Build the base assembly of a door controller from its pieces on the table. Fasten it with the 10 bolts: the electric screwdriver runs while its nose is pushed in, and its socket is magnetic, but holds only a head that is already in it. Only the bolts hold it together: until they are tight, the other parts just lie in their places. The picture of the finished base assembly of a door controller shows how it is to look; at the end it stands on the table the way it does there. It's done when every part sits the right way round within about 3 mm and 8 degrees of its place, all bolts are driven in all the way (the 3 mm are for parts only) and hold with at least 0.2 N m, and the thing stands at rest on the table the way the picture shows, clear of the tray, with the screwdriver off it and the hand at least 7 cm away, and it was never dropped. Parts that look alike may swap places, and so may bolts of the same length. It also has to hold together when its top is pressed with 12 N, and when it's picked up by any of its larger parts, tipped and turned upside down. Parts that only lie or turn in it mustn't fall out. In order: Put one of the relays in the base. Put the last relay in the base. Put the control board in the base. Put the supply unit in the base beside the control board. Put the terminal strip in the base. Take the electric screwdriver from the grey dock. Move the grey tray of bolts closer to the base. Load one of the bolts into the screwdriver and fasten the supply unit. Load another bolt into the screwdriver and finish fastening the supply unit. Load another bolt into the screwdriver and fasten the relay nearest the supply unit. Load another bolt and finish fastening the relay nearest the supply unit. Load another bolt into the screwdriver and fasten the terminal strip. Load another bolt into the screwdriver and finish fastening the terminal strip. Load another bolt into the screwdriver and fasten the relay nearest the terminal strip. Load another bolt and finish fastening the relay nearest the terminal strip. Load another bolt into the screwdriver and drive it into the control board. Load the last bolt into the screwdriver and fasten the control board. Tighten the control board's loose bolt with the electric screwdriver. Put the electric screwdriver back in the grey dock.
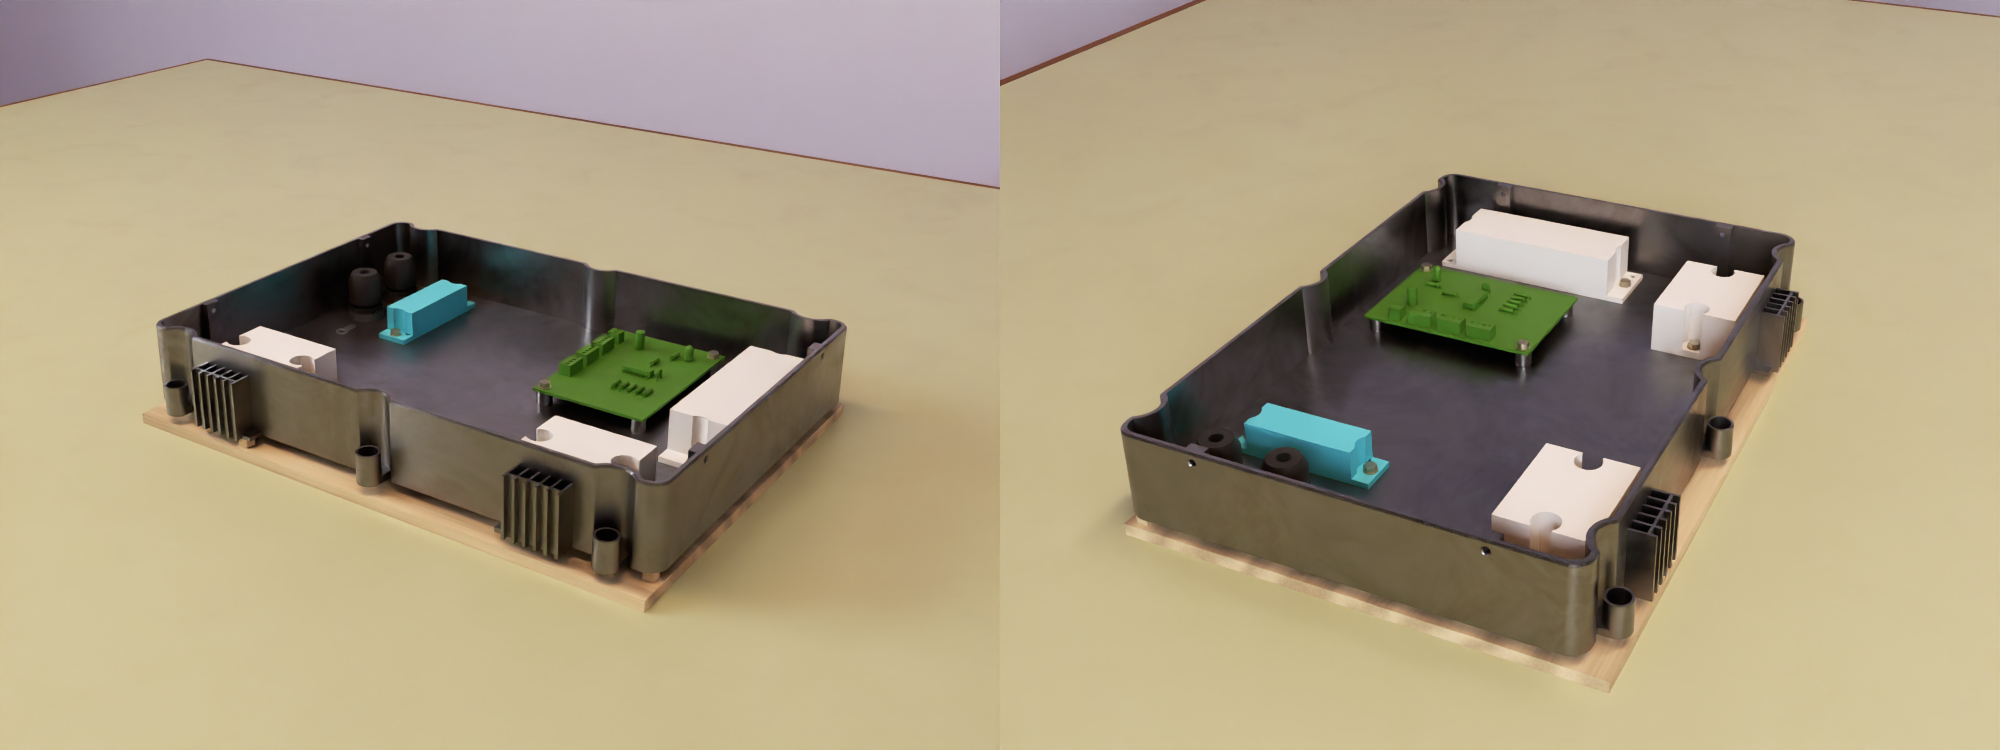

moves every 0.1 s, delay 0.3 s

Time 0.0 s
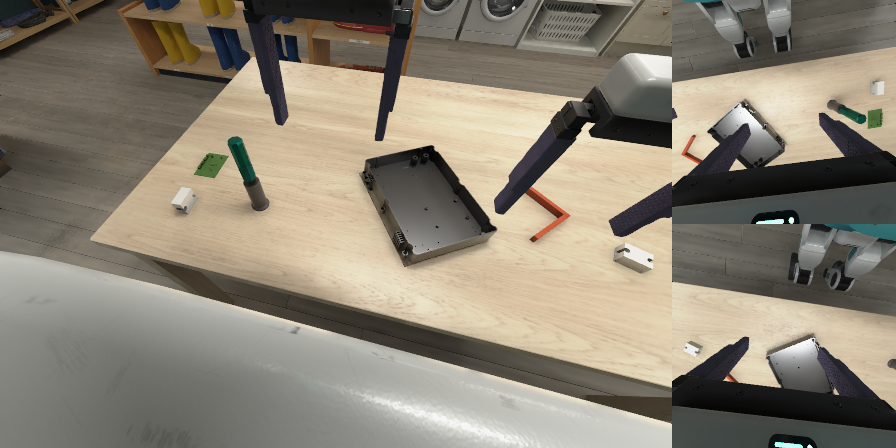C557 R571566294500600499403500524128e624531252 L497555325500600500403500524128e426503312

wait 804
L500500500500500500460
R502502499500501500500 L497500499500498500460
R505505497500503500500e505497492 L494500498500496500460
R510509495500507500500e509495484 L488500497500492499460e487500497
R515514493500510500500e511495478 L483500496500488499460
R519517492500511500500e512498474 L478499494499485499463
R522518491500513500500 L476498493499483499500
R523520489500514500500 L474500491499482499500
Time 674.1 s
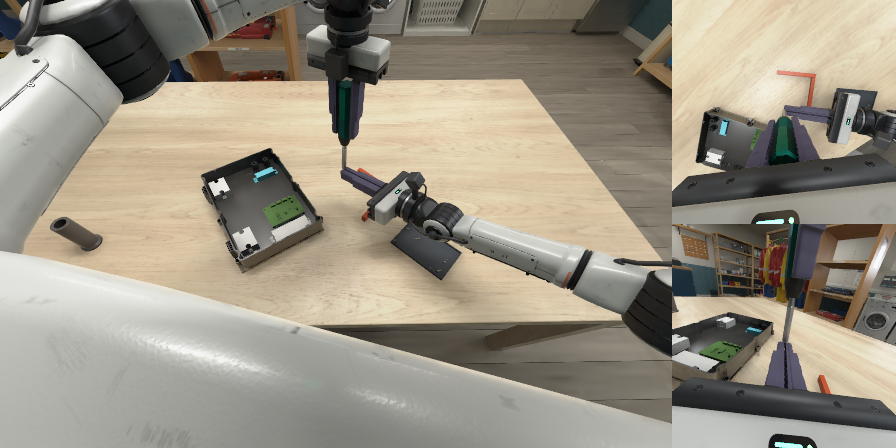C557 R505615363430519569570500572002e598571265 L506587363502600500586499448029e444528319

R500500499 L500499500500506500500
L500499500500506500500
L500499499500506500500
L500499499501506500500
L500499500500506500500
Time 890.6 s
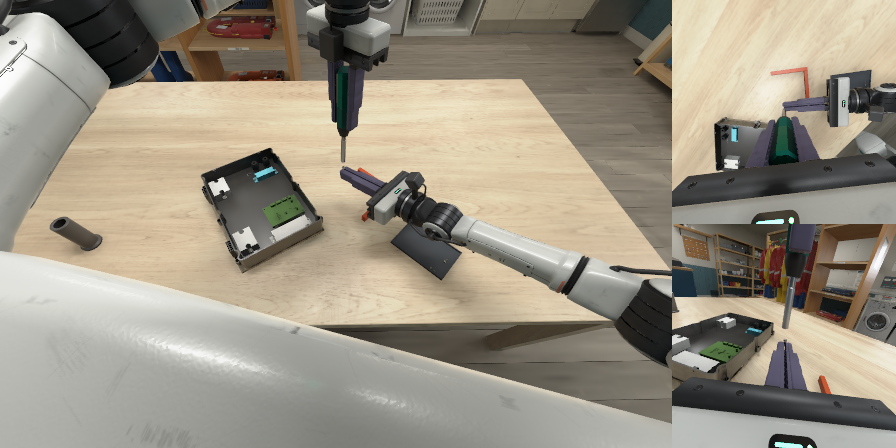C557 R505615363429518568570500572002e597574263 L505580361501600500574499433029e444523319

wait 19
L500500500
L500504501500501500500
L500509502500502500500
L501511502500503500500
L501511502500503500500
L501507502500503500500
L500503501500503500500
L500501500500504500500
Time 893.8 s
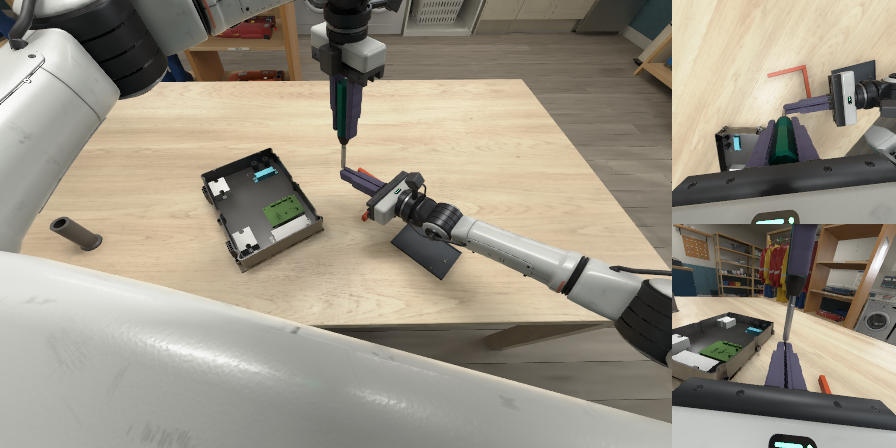C557 R505615363429519568570500572002e597574263 L505586362502600500565499424029e444526319

L500499500500507500500
L500499500500506501500
L500500500500506501500
L500500500500506500500
R500500500500500500497 L500500500500506500500
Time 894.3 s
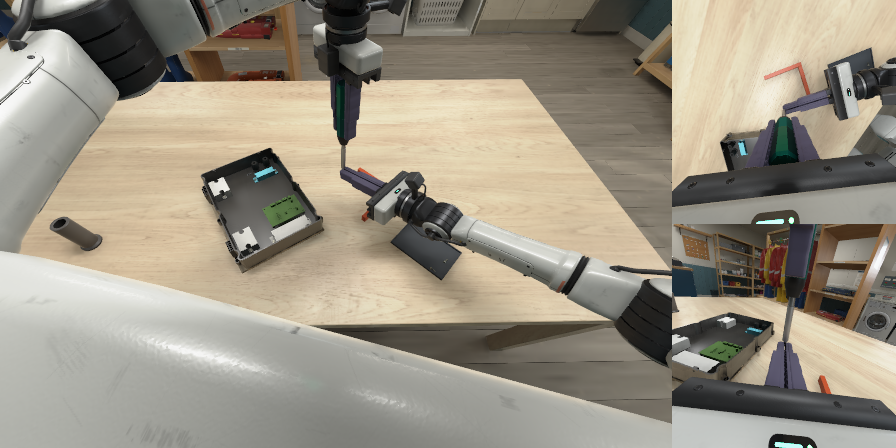C557 R505615363429518568570500572002e597574263 L505586362502600500555499416029e444526319

R500499500 L500499500500506500500
L500499500500501500500
L500499500500497500500
L500500500500497500500
hold
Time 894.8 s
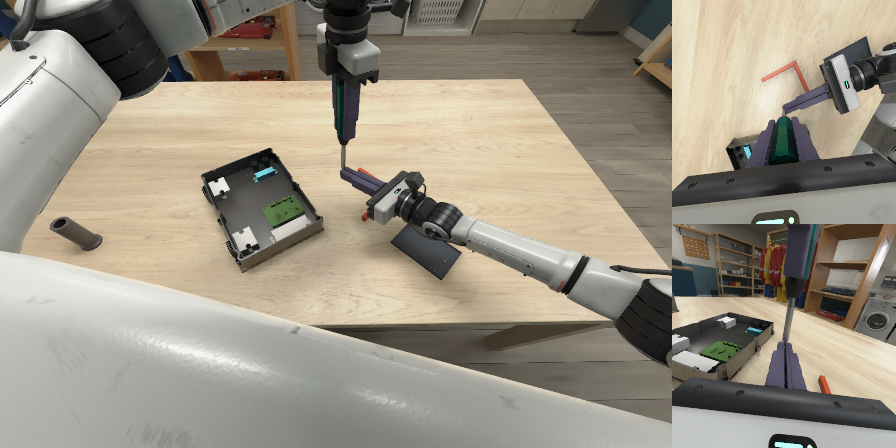C557 R505615363429519568570500572001e597574263 L505586362502600499547499412029e444526319

hold
hold
hold
hold
hold
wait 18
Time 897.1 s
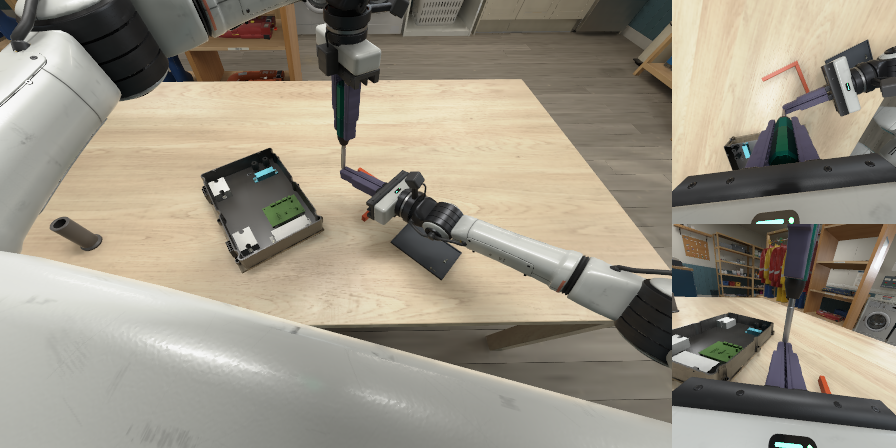C557 R505614363429519568570500572001e597574263 L505587363502600499550499413029e444526319

R500500500500500500511
hold
hold
hold
hold
hold
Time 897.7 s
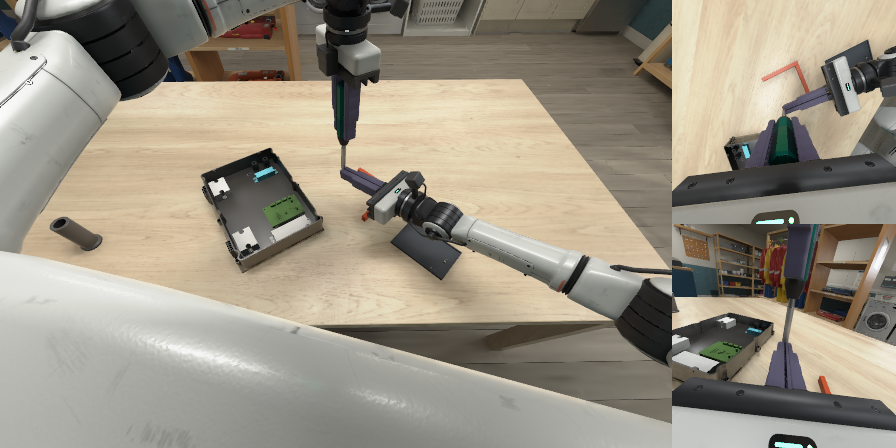C557 R505614363429519568570500572009e597574263 L505587363502600499550498413029e444527319

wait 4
R501500499 L500498500
R503499497 L500496500
R505498494 L500494500
R507498493 L500492500
R508498493 L500492500
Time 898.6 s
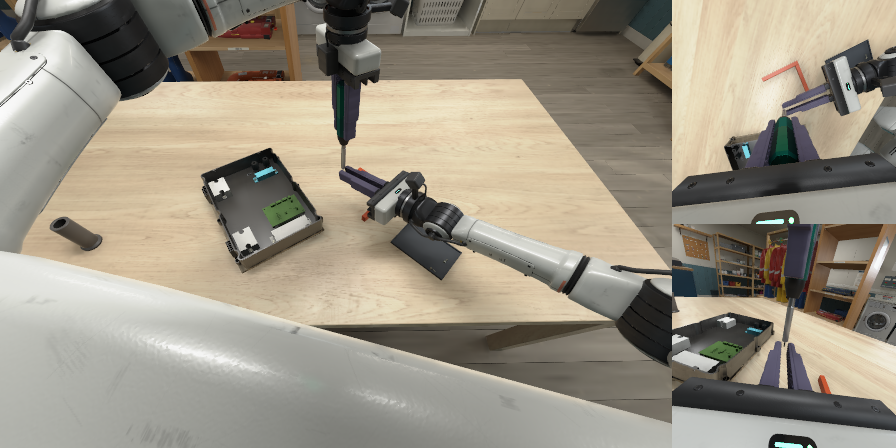C557 R506614362429519568569500572011e598574263 L505586363502600499550499413029e444526319

R506498494 L501492500
R504499496 L500494500
R501499498
hold
hold
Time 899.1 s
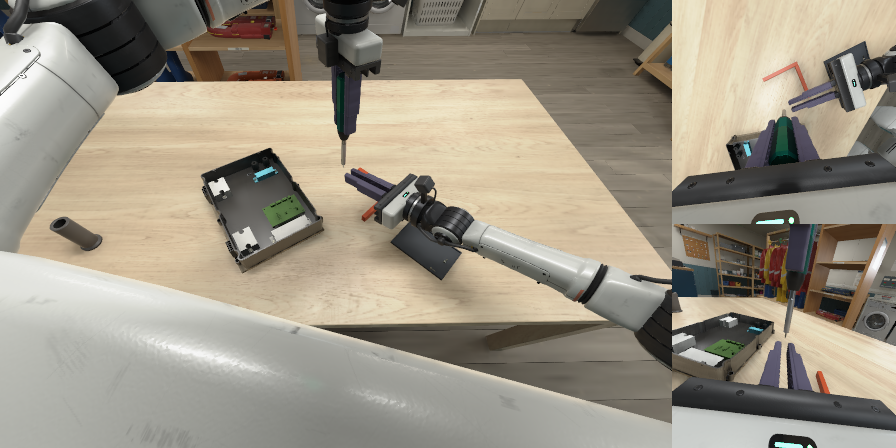C557 R509613359429519568570500572011e602574260 L505583363502600499549499413029e445525319

hold
hold
hold
hold
hold
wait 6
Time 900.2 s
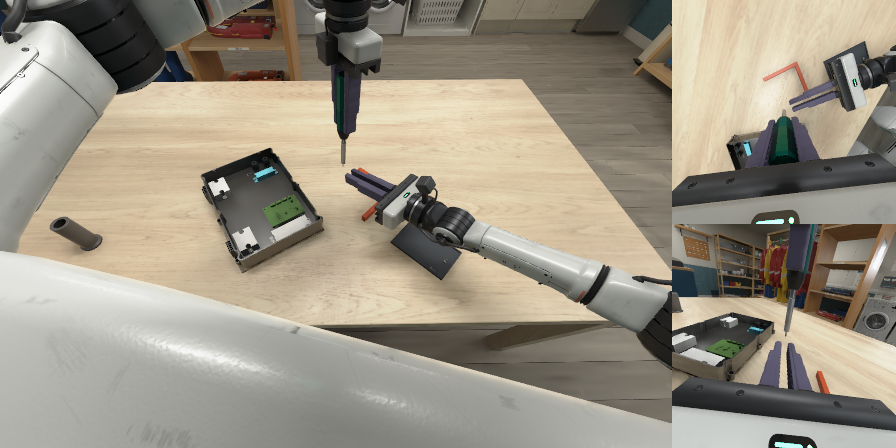C557 R509613359429519568570500572011e602574260 L505583363502600499550499413029e445525319

hold
hold
hold
hold
hold
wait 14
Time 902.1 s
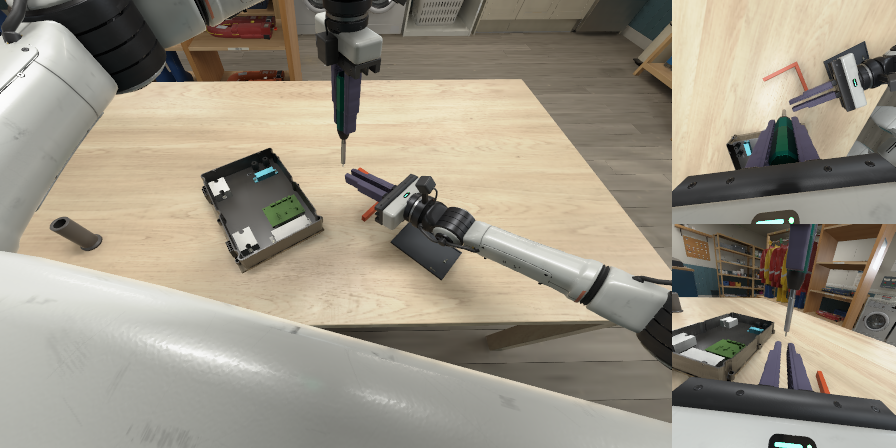C557 R509613359429519568570500572011e602574260 L505583363502600499550499413029e445525319

hold
hold
hold
hold
hold
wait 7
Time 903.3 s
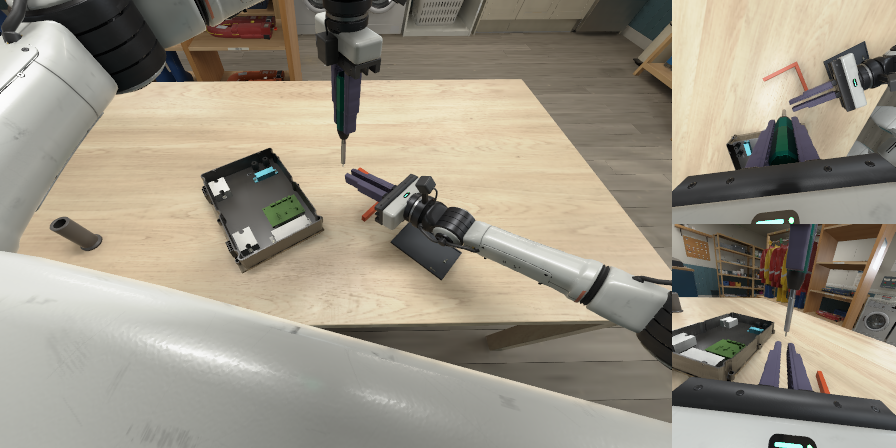C557 R509613359429519568570500572011e602574260 L505583363502600499550499413029e445525319

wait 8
R502501499500500498500 L495499500
R504502497500499496500 L488500500
R507503493500498492500 L476502501
R511505490500497488500 L465503503
R513506488500496485500 L455505504
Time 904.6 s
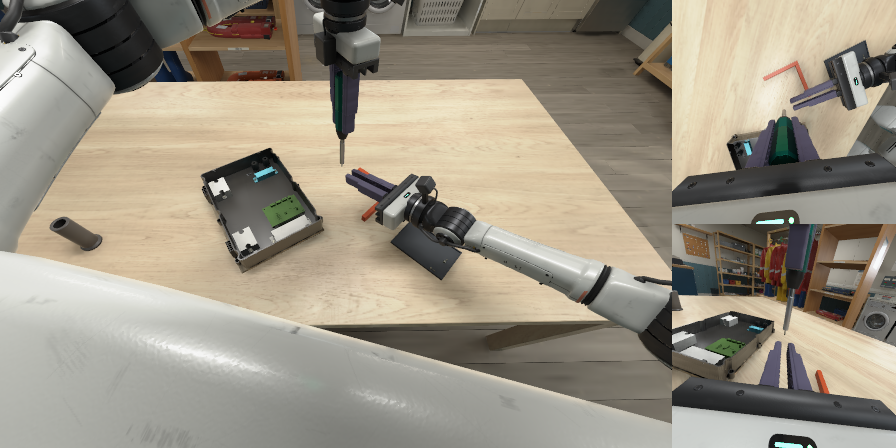C557 R510614358430521568569498572011e603573259 L503583363502600499550499413029e442525319

R515508487500495483500 L450507504
R517508487500495483500 L448507503
R517508486500495483500 L448507502
R517508484500494483500 L448507502
R517508485499493483500 L448506503
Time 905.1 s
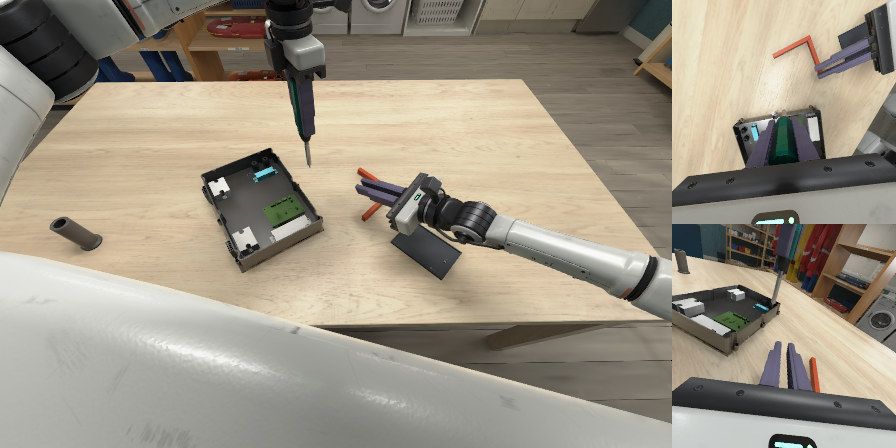C557 R517617352433540563560479577011e610563259 L479586365502600500550499413029e421527316

R517508485498492483500 L448507504
R518507485498492483500 L448508504
R518507486498492483500 L448508504
R517507485498491484500 L448506505
R518507484498490484500 L449507505
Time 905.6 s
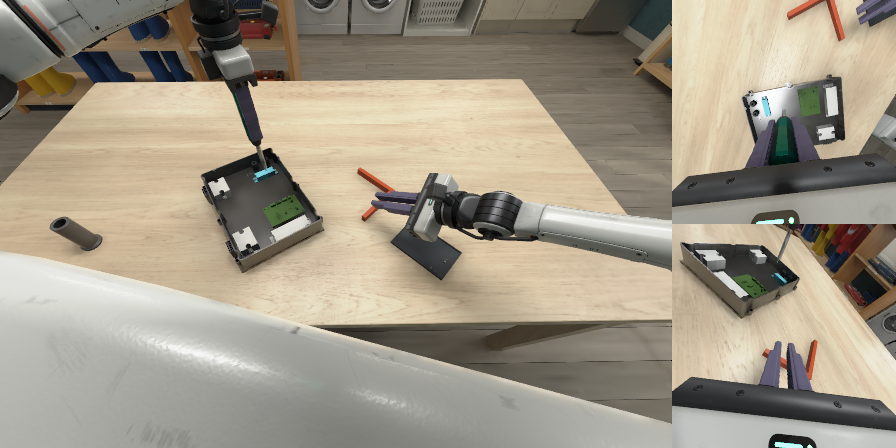C557 R527622344442561554540464584011e614544263 L450591367502600499550498413029e402530309

R518507484497490484500 L451508503
R517506484497490485500e478458514 L459508502
R518506484496490485500e476462512 L468507502
R519506485496489485500 L480506501
R518506486496489486500e498492500 L490505501
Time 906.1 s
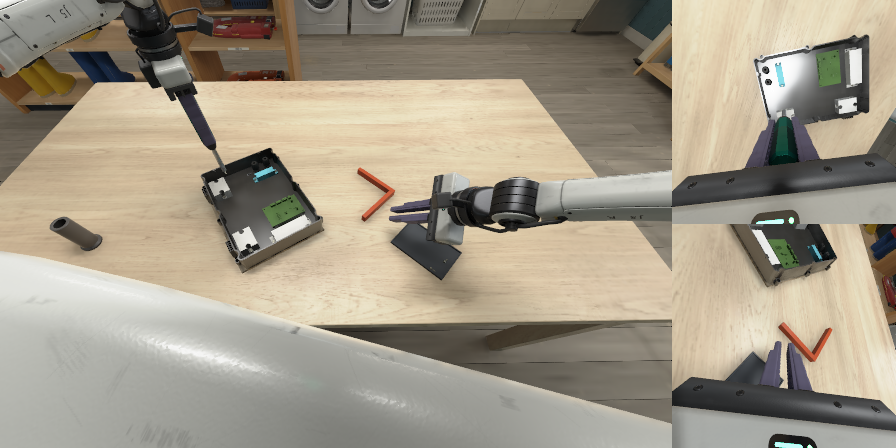C557 R537625335454578542513459590011e608521270 L423596369502600499550498413029e391532301

R516507484495489487500e512509493
R518506483495488487500e514512492
R518505483495488487500e510509494
R518505484495488488500e507508496
R518506484494487488500e506510497
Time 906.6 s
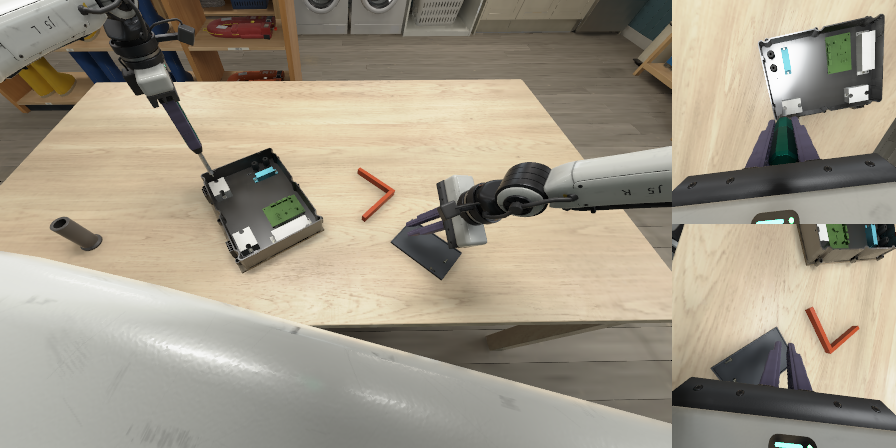C557 R547629326469591527483467593011e607517269 L417598369502600499550499413029e389533300

R519505485493487488500e506513497
R519505485493487489500e505514498 L500499499
R519506485493487490500e504514498
R517505486493488490500e502513499
R515504487494490491500e501512500 Le500498500
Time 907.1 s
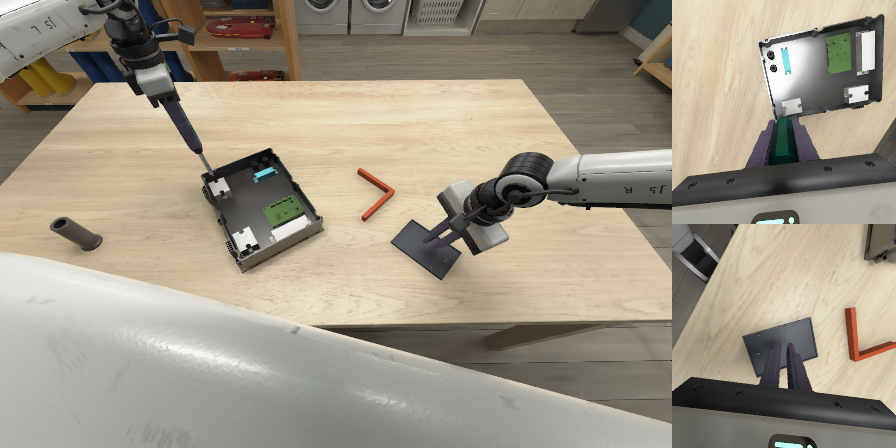C557 R557632318486598510455484588011e611523267 L417599369502600499550499413029e389533300

R511502491496493494500
R507502494498496496500
R503502496499498498500
R501500499499499499500
L500499500
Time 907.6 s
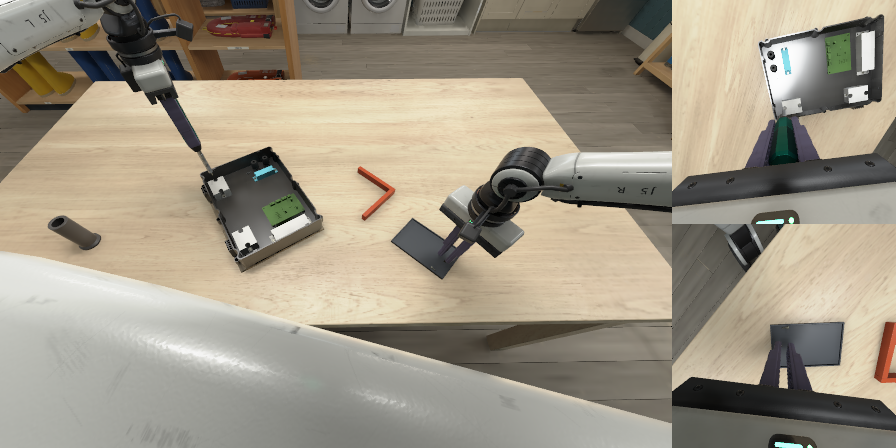C557 R564633312499600500440499580011e611526267 L417597369502600499550499413029e389532300

hold
hold
hold
hold
hold
hold
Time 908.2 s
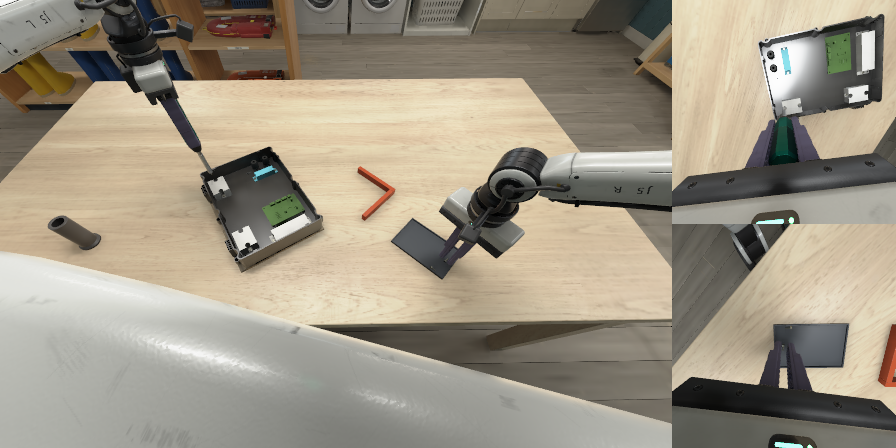C557 R564633311500600499439500579011e611526268 L417597369502600499550499413029e389532300

hold
hold
hold
hold
hold
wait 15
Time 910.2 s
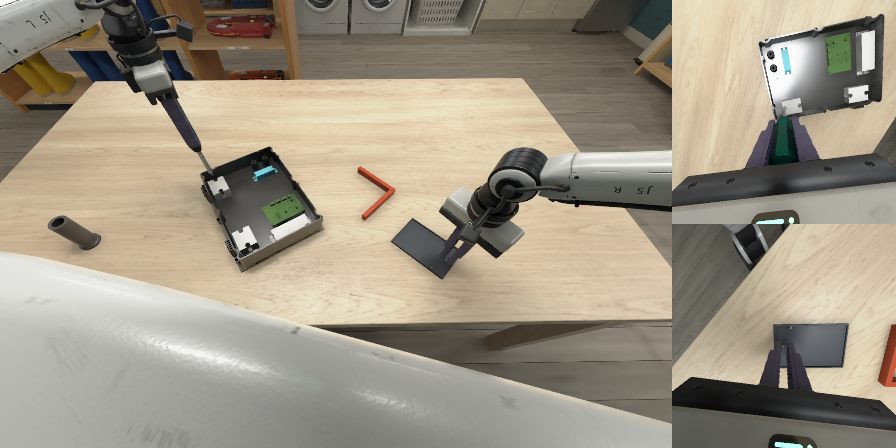C557 R564633311500600499439500579011e611526268 L417597369502600499550499413029e389532300

hold
hold
hold
hold
hold
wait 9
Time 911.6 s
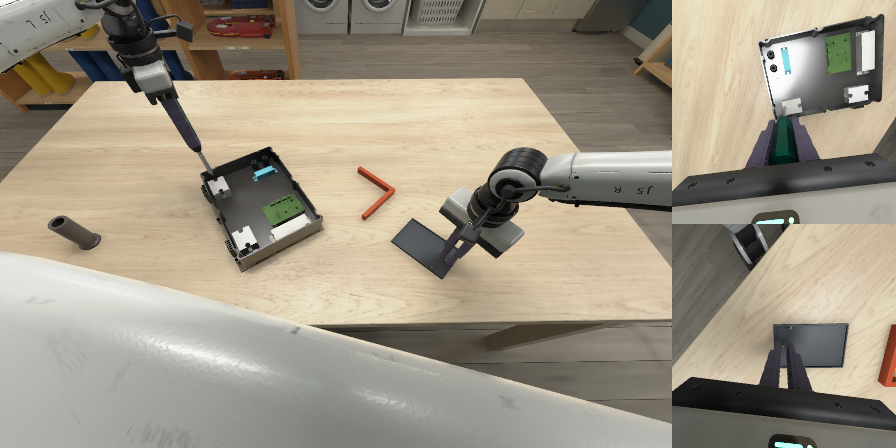C557 R564633311500600499439500579011e611526268 L417597369502600499550499413029e389532300

hold
hold
hold
hold
hold
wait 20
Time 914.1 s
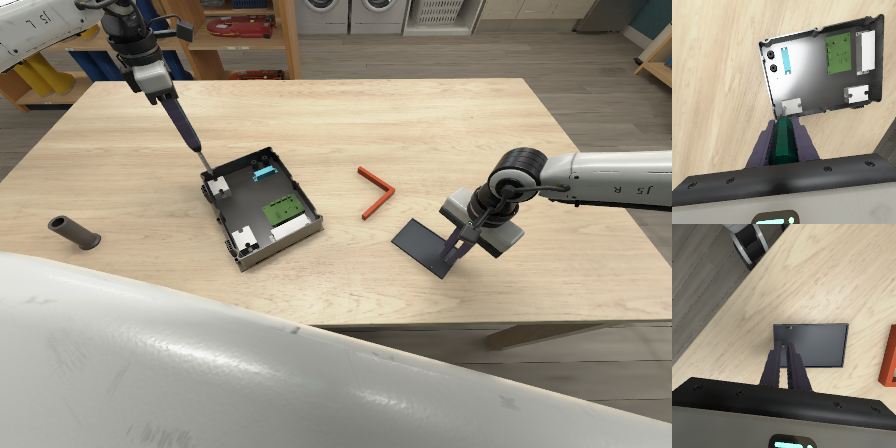C557 R564633311500600499439500579011e611526268 L417597369502600499550499413029e389532300

hold
hold
hold
hold
hold
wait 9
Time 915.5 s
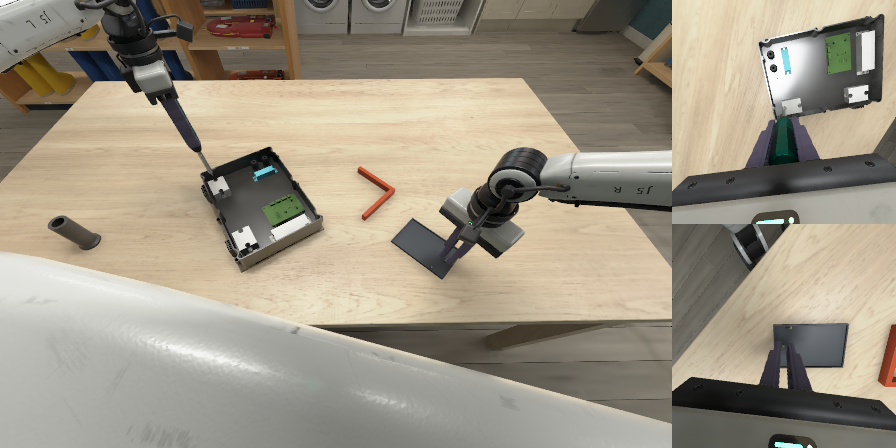C557 R564633311500600499439500579011e611526268 L417597369502600499550499413029e389532300

hold
hold
hold
hold
hold
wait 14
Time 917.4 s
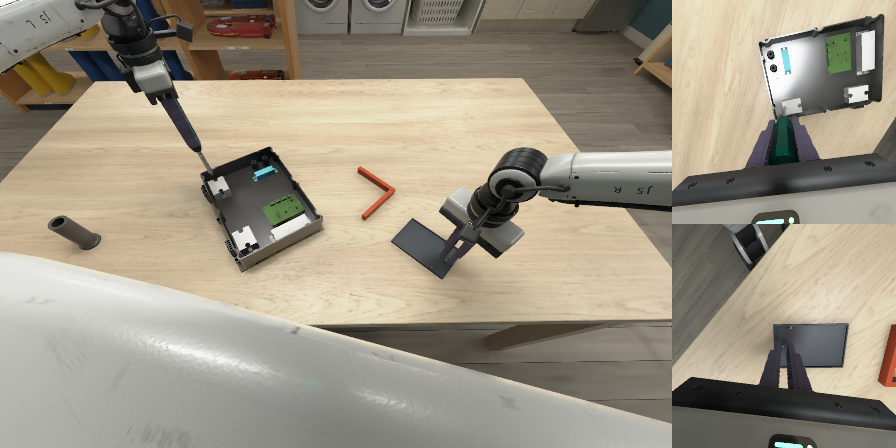C557 R564633311500600499439500579011e611526268 L417597369502600499550499413029e389532300

hold
hold
hold
hold
hold
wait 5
